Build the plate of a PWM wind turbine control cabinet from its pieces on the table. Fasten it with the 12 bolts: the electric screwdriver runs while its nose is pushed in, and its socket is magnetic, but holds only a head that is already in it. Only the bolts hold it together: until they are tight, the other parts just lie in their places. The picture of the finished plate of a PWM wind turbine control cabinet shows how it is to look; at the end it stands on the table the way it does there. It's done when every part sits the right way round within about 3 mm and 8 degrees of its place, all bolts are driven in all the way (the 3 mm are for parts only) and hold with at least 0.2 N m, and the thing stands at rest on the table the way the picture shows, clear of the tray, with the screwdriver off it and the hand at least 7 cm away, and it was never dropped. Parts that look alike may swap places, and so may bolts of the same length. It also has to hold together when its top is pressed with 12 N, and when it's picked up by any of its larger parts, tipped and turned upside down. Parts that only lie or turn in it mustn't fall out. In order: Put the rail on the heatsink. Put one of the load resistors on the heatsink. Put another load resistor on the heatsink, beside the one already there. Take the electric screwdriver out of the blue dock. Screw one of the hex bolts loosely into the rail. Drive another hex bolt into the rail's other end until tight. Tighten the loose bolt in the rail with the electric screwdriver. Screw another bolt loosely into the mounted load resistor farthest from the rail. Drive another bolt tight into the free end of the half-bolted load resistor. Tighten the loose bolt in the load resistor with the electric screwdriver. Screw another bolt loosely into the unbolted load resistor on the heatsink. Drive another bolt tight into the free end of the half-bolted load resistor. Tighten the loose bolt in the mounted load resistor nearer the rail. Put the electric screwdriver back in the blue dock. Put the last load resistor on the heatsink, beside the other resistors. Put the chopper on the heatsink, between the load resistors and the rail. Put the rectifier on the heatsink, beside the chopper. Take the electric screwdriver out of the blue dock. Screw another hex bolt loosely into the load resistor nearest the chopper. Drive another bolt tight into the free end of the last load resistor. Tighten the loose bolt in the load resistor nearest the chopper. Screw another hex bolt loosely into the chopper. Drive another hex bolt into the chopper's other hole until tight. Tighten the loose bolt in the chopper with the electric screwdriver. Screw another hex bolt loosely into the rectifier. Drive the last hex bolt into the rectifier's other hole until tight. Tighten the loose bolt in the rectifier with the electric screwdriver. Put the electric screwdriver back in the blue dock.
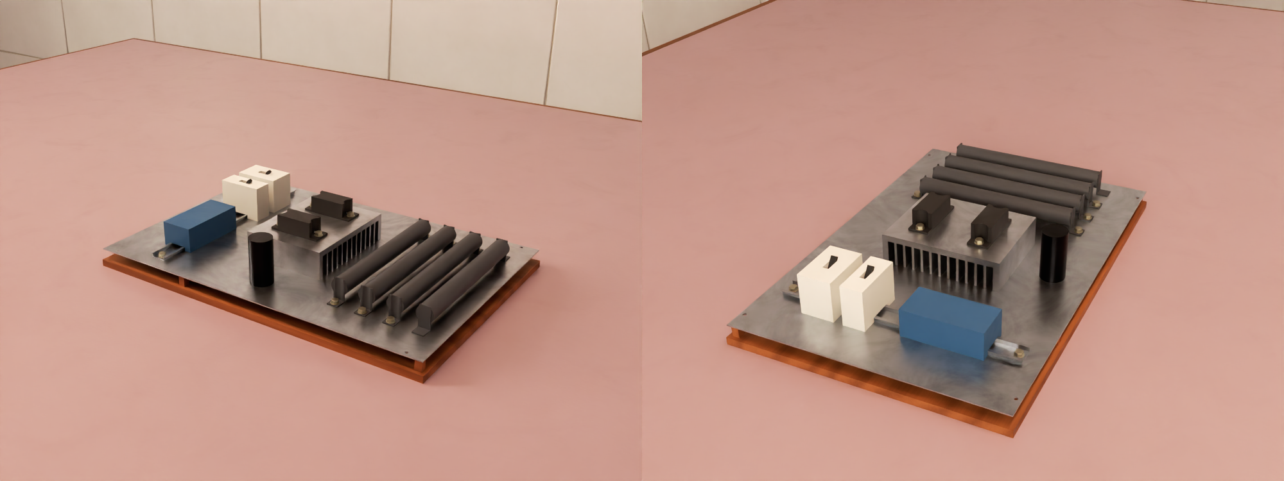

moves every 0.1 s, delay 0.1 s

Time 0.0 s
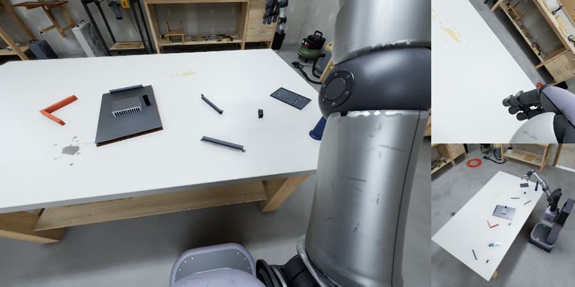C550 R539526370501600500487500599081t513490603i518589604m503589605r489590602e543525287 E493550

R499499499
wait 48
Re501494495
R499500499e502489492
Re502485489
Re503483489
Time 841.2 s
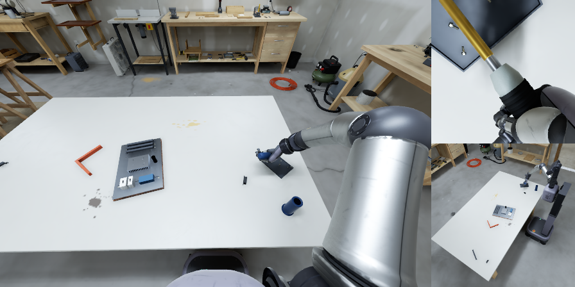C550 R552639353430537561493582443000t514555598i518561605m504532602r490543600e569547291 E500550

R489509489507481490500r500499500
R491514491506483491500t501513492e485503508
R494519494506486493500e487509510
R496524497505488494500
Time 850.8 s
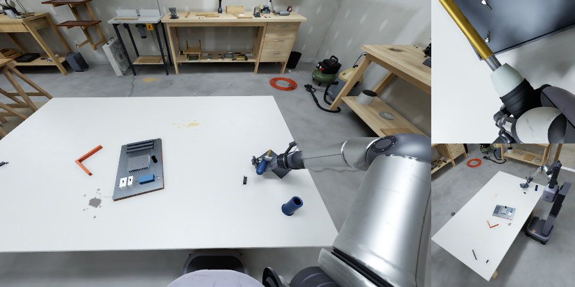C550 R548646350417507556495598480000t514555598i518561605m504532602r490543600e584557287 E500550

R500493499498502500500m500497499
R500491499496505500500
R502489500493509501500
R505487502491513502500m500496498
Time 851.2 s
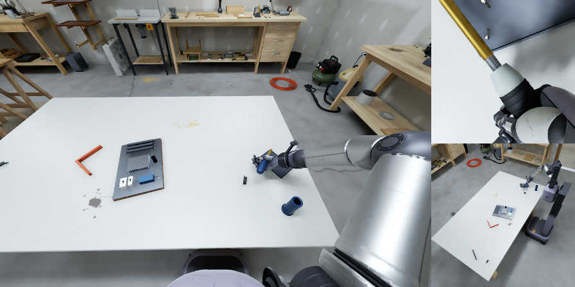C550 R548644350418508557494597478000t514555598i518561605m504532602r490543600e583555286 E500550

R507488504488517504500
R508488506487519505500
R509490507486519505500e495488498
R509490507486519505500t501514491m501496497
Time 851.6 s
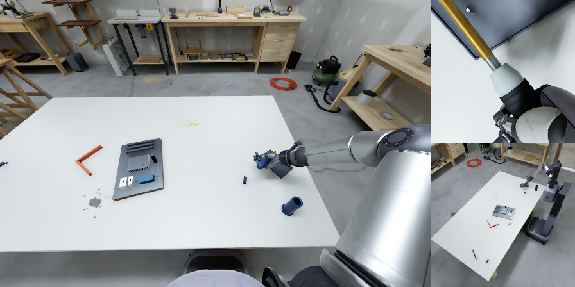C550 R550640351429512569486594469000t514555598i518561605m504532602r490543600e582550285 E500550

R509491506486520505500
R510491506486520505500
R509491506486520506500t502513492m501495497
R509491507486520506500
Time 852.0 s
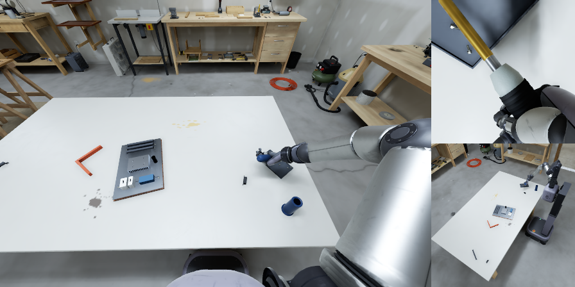C550 R554639354444520580472587459000t513556598i517561605m504531601r490543600e580547285 E500550

R510491507487520507500
R509491508488520507500m500496498
R510491508489520509500m500497498
R509491508490520511500
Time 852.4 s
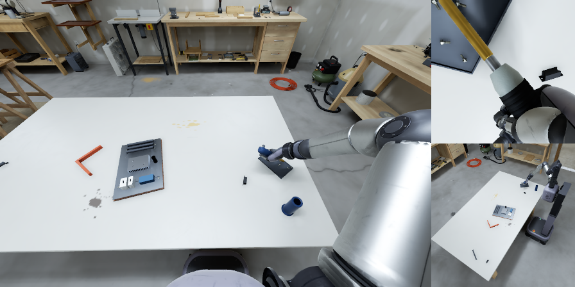C550 R558636357461528587456578455000t513555598i517561605m504531601r490543600e576544286 E500550

R510492507491520512500t502514491m500497499
R510492507492519512500m500498499
R509492508492519513500
R509492508492520513500t502513492m500496498
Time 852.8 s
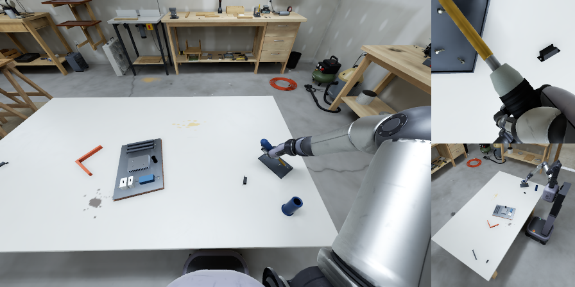C550 R562634360476534591438567459000t514556598i517561605m504532602r490543600e575543286 E500550

R508492507492520513500
R509492507492520513500
R509491507493519513500
R509491508493519513500t502514491
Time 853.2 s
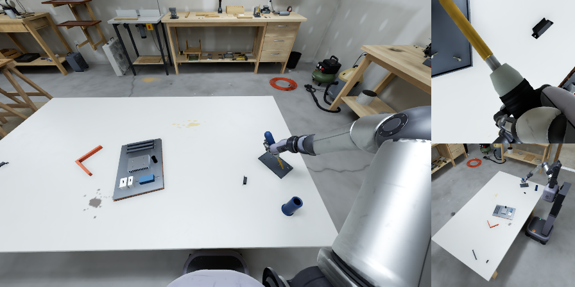C550 R565633362491539592421553470000t514555598i517561605m504532602r490543600e575543286 E500550

R508492507493517511500
R507493505494514509500
R505495503496510506500t501513492
R503496501498506504500
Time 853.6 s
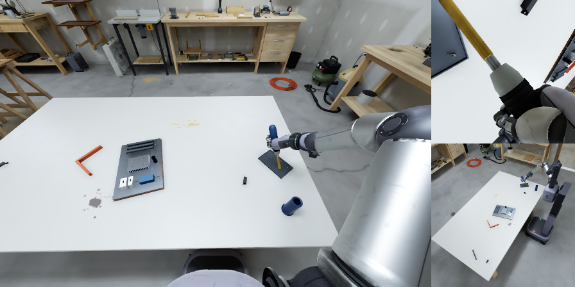C550 R569631365503546589410541482000t514556598i518561605m504532602r490543600e574542286 E500550

hold
hold
Rt502514491
hold
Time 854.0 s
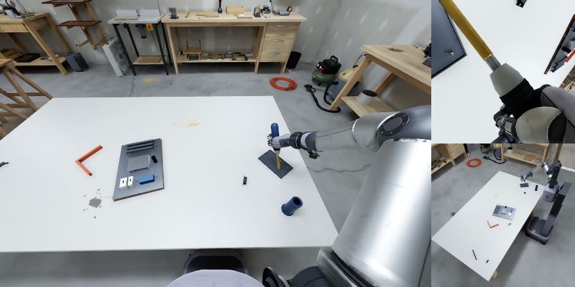C550 R570630365506547588408537487000t514555598i518561605m504532602r490543600e575542285 E500550

hold
Rt501513492
hold
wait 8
Rm501496497
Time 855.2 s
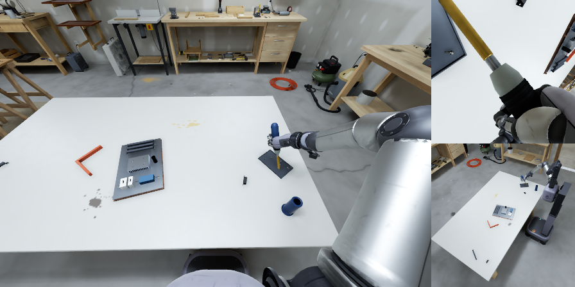C550 R570630365506547588408537487000t514555599i518561605m504532602r490543600e575542285 E500550

hold
hold
Rt502514491m501496497
R499498498
R499498494
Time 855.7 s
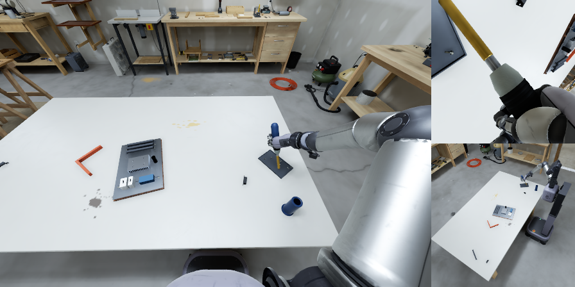C550 R570630365506547588408537487000t513555598i517561605m504531601r490543600e575542285 E500550

R500499483t502513492m500497499
R500499470e514491482
R499500455499500500500
R498500447
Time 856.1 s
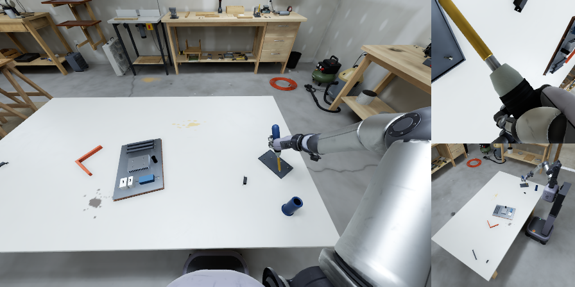C550 R570630361506547588408537487000t514555598i517561605m504531601r490543600e576541283 E500550

R498500449
R498500459t502514491
R499499473
R499499485
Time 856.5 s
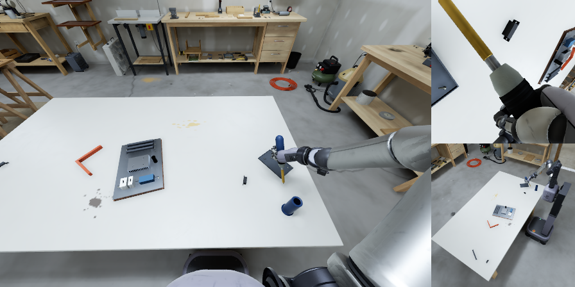C550 R570630346506547588408537487000t514555598i517561605m504532601r490543600e582536274 E500550

R499498493t502513492
hold
hold
hold
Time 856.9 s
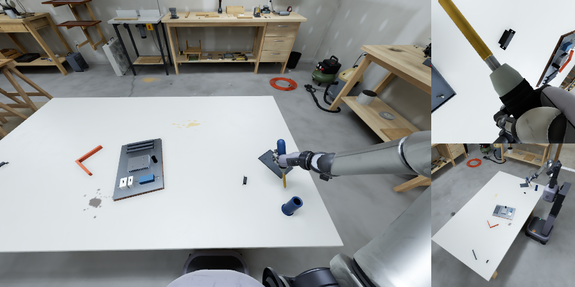C550 R570630343506547588408537487000t514555598i517561605m504532601r490543600e583535271 E500550

hold
Rt502514491m500497498
hold
B500502500
Rt502513492 B499506500
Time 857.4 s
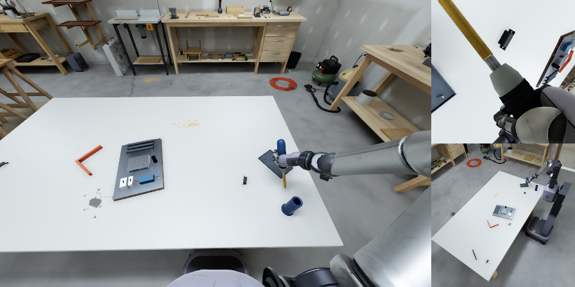C550 R570630343506547588408537487000t514556598i518561605m504532601r490543600e583535271 E500550

Rm500497499 B499513500
B498519500
R497498499 B498526500
B497532501
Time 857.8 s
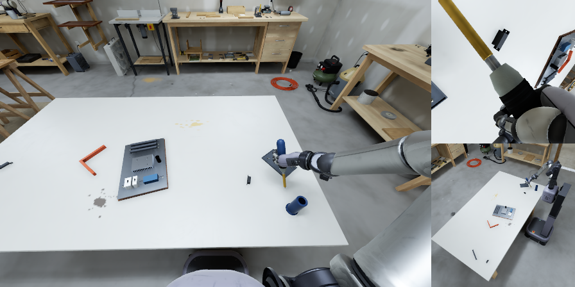C550 R570630343506547588408537486000t514555598i518561605m504532602r490543600e584535271 E500550

B497538501
Rm500496497 B496543500
B496548500
B496552500
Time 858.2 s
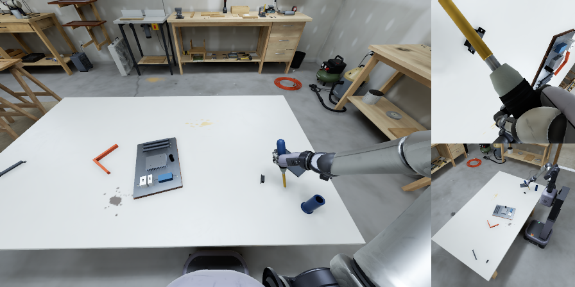C550 R570631343506547588408537486000t514555598i518561605m504532602r490543600e585535271 E500550

Rt502514491m500497499 B495557500
Rm500498499 B495561501
B494564501
Rt501513492m500497498 B494566501
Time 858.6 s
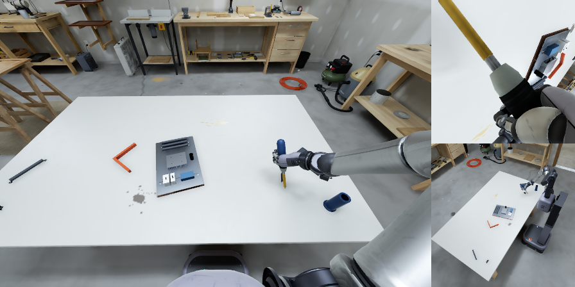C550 R570630343506547588408537487000t514556598i518561605m504532602r490543600e586535272 E500550

B494569500
B494571500
B494572501
B494573501
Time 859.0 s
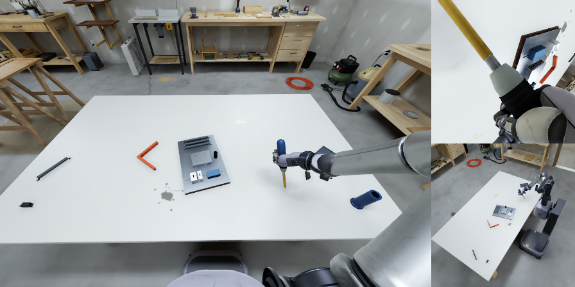C550 R570630343506547588408537487000t514555598i518561605m504532602r490543600e587535271 E500550

Rt502514491 B494573500
B493572500
B494571501
Rt501513492 B494569501
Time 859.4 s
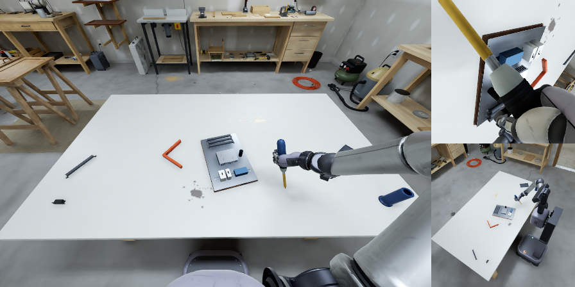C550 R570630343506547588408537487000t514556598i518561605m504532602r490543600e587535271 E500550

B494567500
B494564500
B495561501
Rt502514491 B495557501
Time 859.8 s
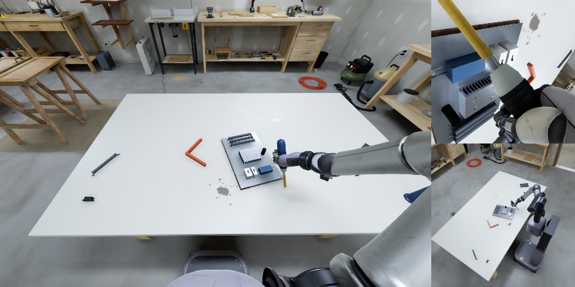C550 R570630343506547588408537487000t514555598i518561605m504532601r490543600e587535272 E500550

B496552500
B496547500
Rt501513492 B496543500
Rr500499499 B496538501
